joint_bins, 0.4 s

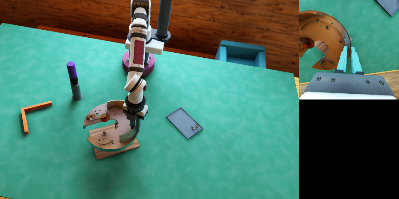R joints -9 43 76 -17 71 1, 479 83 135, 0 4 -100, 24 97 4, 11. Camera 1067 175 1042, -63 -6 -77, -18 98 7

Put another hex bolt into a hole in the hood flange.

128 121 120 121 147 122 35
